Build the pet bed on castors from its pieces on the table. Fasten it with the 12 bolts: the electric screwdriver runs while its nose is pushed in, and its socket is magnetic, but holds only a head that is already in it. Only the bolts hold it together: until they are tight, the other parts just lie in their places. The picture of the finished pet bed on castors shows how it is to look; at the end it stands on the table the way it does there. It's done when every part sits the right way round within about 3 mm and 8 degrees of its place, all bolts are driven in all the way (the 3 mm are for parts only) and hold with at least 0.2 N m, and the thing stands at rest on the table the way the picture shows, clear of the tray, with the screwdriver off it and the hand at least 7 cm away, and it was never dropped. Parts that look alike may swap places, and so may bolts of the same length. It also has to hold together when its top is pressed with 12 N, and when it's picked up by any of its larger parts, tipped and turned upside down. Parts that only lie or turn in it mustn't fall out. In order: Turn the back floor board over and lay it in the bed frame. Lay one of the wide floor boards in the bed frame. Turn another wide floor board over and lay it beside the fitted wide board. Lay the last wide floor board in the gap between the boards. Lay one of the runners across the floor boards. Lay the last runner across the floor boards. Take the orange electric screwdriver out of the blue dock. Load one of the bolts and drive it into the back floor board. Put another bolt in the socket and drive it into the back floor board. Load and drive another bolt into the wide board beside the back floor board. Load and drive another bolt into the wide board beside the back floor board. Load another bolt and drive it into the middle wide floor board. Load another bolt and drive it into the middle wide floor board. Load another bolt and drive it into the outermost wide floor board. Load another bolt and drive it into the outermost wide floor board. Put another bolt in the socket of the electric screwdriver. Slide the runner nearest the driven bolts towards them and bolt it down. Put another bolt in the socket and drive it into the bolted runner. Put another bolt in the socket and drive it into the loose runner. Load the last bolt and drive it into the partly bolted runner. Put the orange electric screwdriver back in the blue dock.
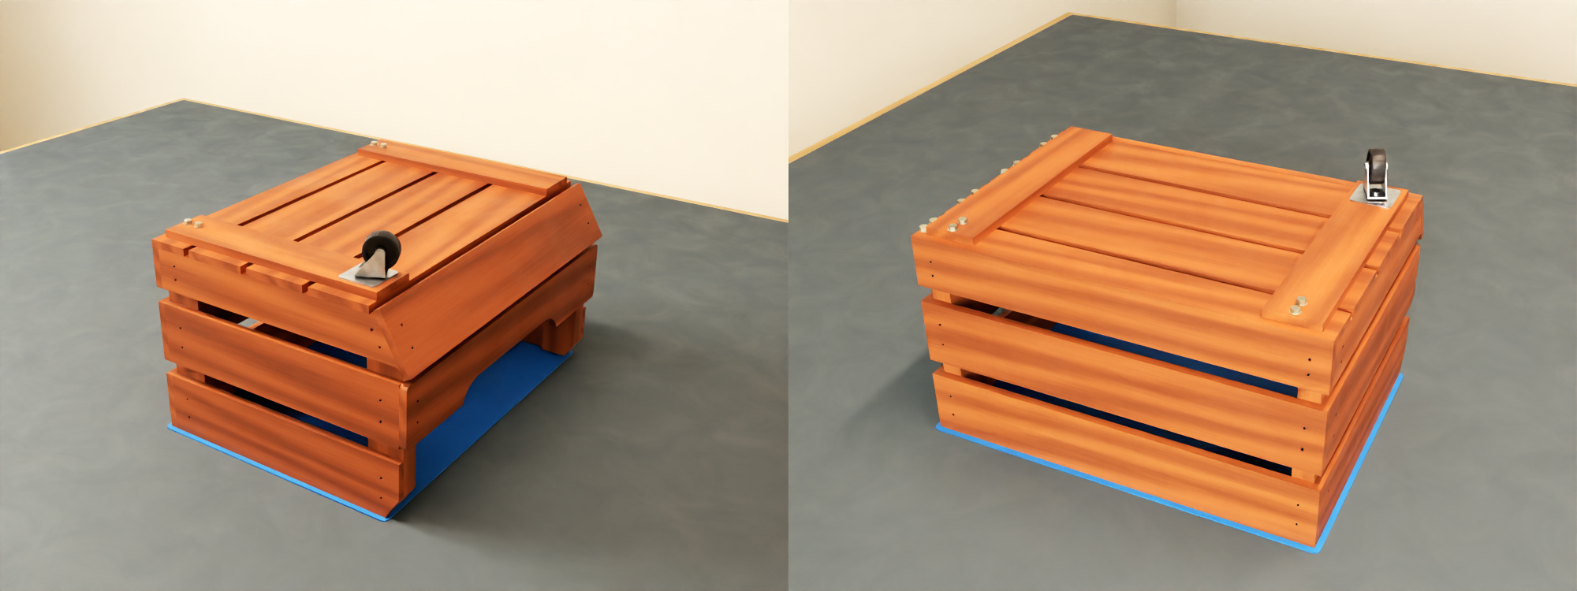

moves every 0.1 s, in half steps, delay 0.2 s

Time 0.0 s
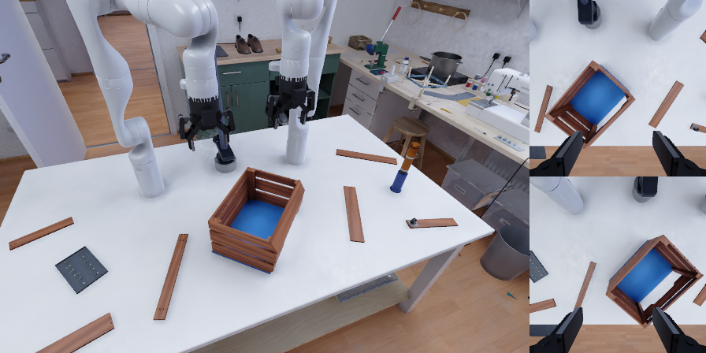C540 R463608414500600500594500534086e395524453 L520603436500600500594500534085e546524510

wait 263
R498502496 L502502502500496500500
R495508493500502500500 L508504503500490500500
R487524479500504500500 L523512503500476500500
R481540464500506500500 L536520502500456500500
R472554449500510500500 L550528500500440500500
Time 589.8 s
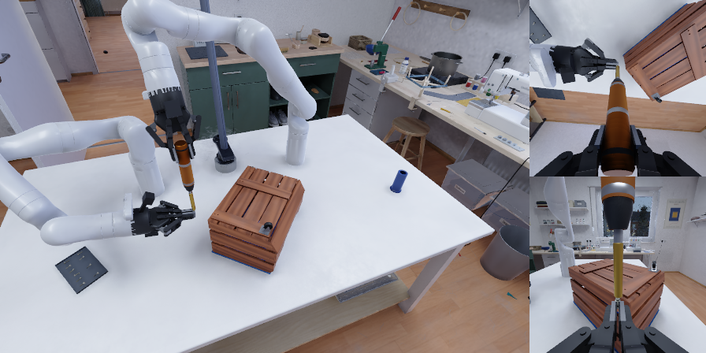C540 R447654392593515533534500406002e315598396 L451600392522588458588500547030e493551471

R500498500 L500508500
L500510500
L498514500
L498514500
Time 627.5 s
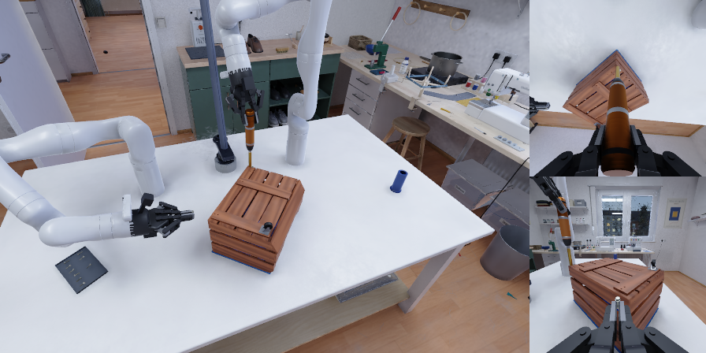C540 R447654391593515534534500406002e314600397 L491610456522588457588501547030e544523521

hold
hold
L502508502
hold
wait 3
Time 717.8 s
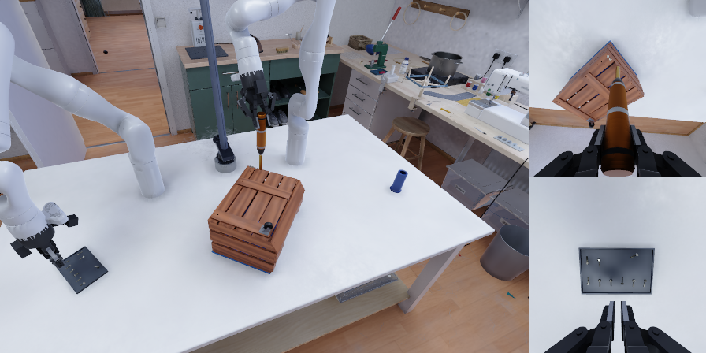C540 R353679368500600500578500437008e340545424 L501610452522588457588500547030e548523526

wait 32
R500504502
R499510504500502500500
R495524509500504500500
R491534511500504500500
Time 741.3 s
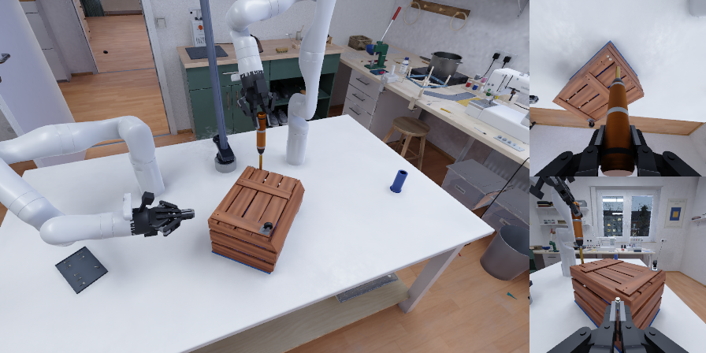C540 R447654392593515534534500406002e312602398 L501610452522588457588500547030e548523526

L497470490
L481466474
L464476456
L446482436
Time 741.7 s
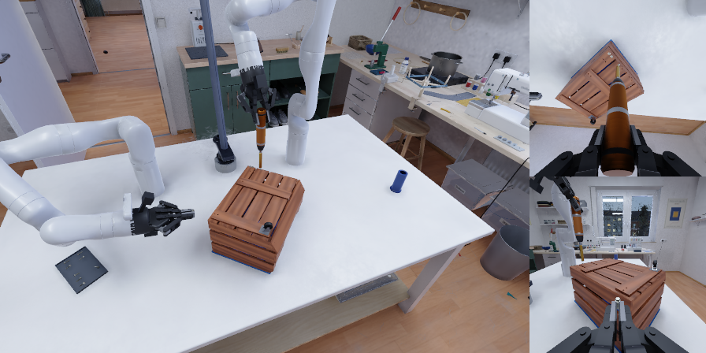C540 R447654392593515534534500406002e312602398 L500605450522588457589500547030e548523526

L436484421
L431486414
L428488410
L430488410
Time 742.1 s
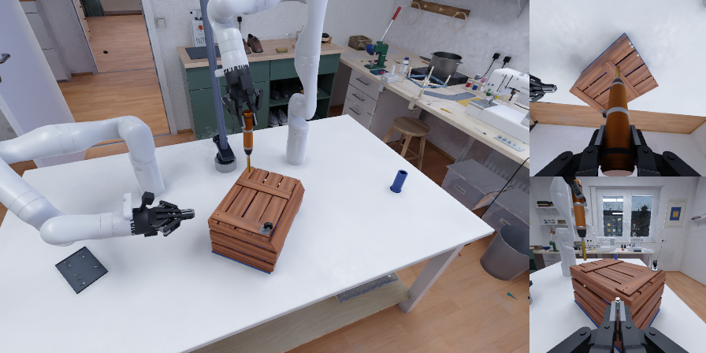C540 R447654392593515534534500406002e312602398 L488602436523588458588500547030e538523514

L433488412
L433488414
L431488418500500500500
L434490424
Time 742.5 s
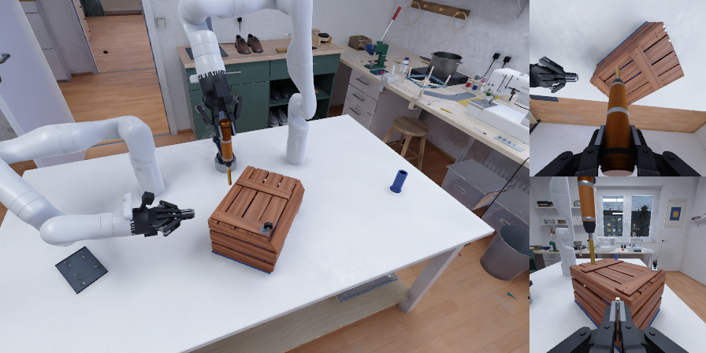C540 R447654392593515534534500406002e312602398 L471599415523588458588500547030e519530492

L441490427
L445494434
L449498444
L454502455
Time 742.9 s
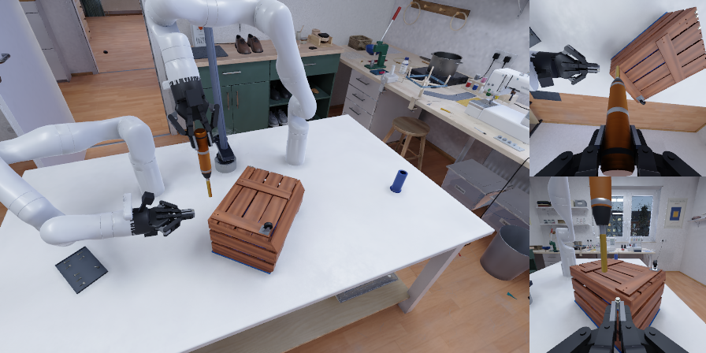C540 R447654392593515534534500406002e312602398 L458598399523588459588499547030e502542477

L464506468
L474508483
L483506494
L494502497
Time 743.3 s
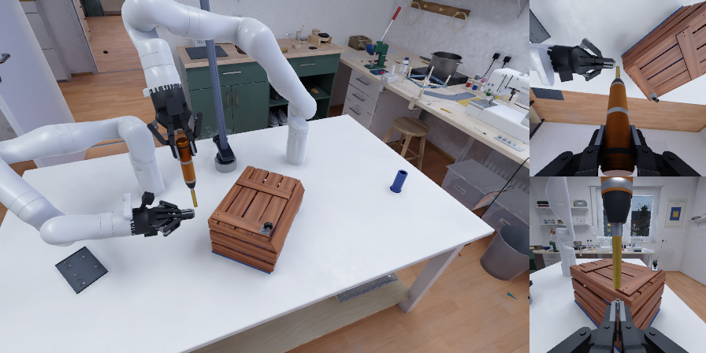C540 R447654392593515534534500406002e312602398 L450599392523588459588499547030e492552470

hold
hold
hold
hold
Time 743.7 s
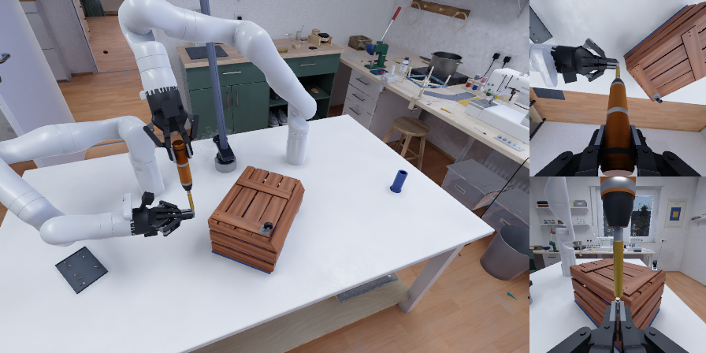C540 R447654392593515534534500406002e312602398 L449600392523588458588500547030e491553470

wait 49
L500500500
L500504502
L502506502
L502506502
L502506502
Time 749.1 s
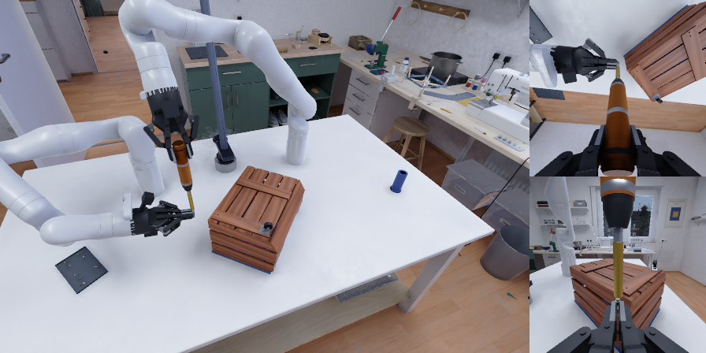C540 R447654392593515534534500406002e312602398 L449601392523588458588500547030e492552470

L500508504
L500510502
L500514500
L500514500
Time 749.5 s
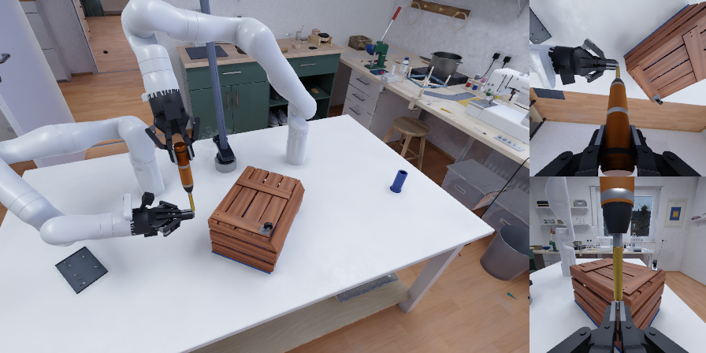C540 R447655392593516534534500406002e312602398 L450602392522588457588500547030e494550471

L498514502
hold
R500494500 L498512502
hold
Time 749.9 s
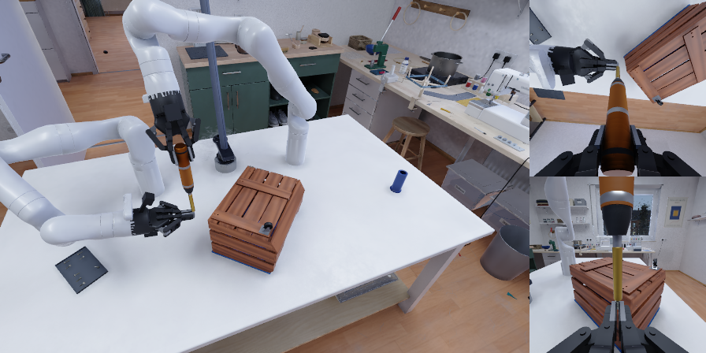C540 R447655392593516534534500406003e313601398 L450603393522588457588501547030e494550472

hold
L500506500
L500500500
L500498500
